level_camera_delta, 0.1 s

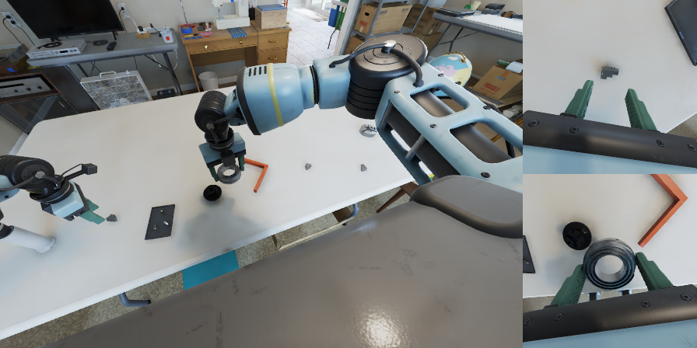R -101 429 331, 0 100 0, 88 0 47, 75. L -512 503 226, 0 100 0, 71 0 -70, 50. Base. Head -20 53. Camera 571, 0 80 60, 100 0 0

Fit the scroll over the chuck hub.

R463494474500500500490 L500501500500500500500
